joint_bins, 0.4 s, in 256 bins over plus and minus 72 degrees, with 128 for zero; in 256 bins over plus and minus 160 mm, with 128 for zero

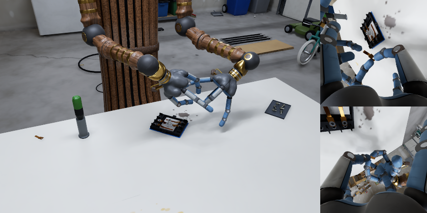R joints -6 1 -14 93 47 -78 -79, 517 130 156, -1 76 -65, -10 65 75, 34, tips 0 -26 179, 146 0 158, 0 27 179, -146 0 158. L joints -8 3 28 85 46 -103 -56, 536 171 111, 0 -76 -65, -75 43 -50, 8, tips 0 14 161, 120 0 174, 0 -13 161, -120 0 174. Torso joints 583. Base. Camera 1364 -362 745, -77 30 -56, 36 93 1

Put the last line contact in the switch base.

126 129 126 124 128 132 128 44 128 128 128 128 128 128 128 128 128 128 128 128 128 128 128 128 128 128 128 0 128 128 128 128 128 128 128 128 128 128 128 128 128 128 128 128
